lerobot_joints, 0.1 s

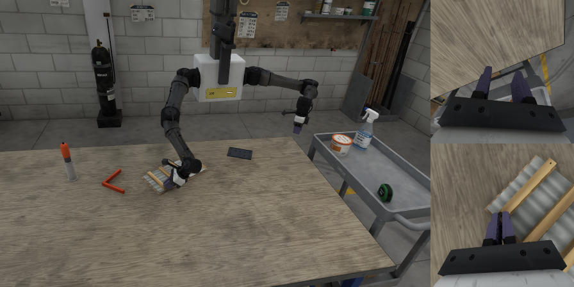R joints 74 27 -92 42 53 -98 -62, 647 -435 42, -21 -64 -74, -97 21 9, 6. L joints 75 68 -75 112 85 -94 90, 465 371 169, 0 0 -100, -73 68 0, 39. Torso joints 262. Base. Camera 1700 -562 969, -80 27 -54, 28 96 6
{"right_j1.pos": 74.3, "right_j2.pos": 27.1, "right_j3.pos": -92.2, "right_j4.pos": 42.0, "right_j5.pos": 53.1, "right_j6.pos": -98.3, "right_j7.pos": -61.7, "right_grip.pos": 6, "left_j1.pos": 75.4, "left_j2.pos": 67.9, "left_j3.pos": -74.9, "left_j4.pos": 112.0, "left_j5.pos": 85.3, "left_j6.pos": -93.5, "left_j7.pos": 90.1, "left_grip.pos": 42, "t1.pos": 261.6, "forward.pos": 0.0, "left.pos": 0.0, "turn_left.pos": 0.0}

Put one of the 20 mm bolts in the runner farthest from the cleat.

{"right_j1.pos": 74.6, "right_j2.pos": 24.6, "right_j3.pos": -96.6, "right_j4.pos": 38.6, "right_j5.pos": 53.3, "right_j6.pos": -98.6, "right_j7.pos": -61.6, "right_grip.pos": 0, "left_j1.pos": 75.3, "left_j2.pos": 67.9, "left_j3.pos": -74.9, "left_j4.pos": 112.0, "left_j5.pos": 85.3, "left_j6.pos": -93.4, "left_j7.pos": 90.1, "left_grip.pos": 42, "t1.pos": 262.4, "forward.pos": 0.1, "left.pos": 0.0, "turn_left.pos": 0.0}
